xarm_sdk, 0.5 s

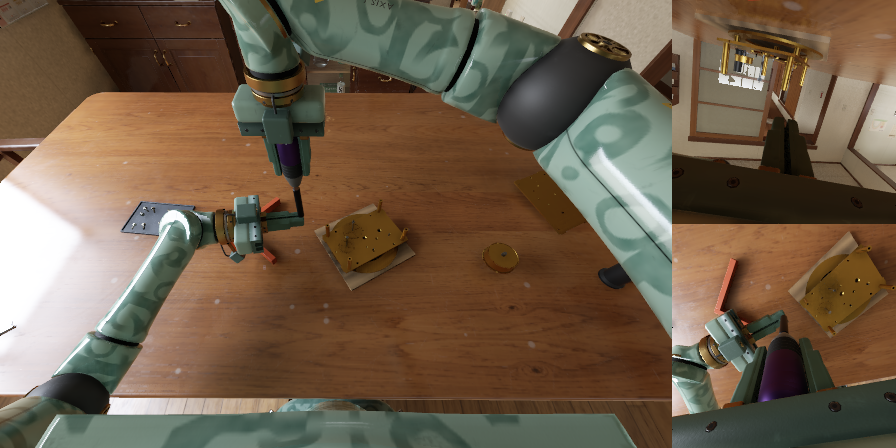R 484 70 241, -1 0 -100, -2 -100 0, 34. L 482 78 100, 21 -97 -11, 98 21 0, 3. Base. Head 0 55. Camera 167 0 533, 57 0 -82, 0 -100 0
right.set_servo_cartesian([484.3, 70.5, 241.3, 180.0, 0.5, -0.9])
right.set_gripper_position(261)
left.set_servo_cartesian([482.0, 78.3, 99.6, 179.1, 83.5, 101.3])
left.set_gripper_position(20)
base.move(0.0, 0.0, 0.0)
head.move(-0.1, 55.0)

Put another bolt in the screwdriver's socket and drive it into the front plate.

right.set_servo_cartesian([484.1, 70.5, 241.6, 180.0, 0.7, -0.9])
right.set_gripper_position(0)
left.set_servo_cartesian([481.3, 81.0, 100.7, 178.7, 83.6, 100.9])
left.set_gripper_position(167)
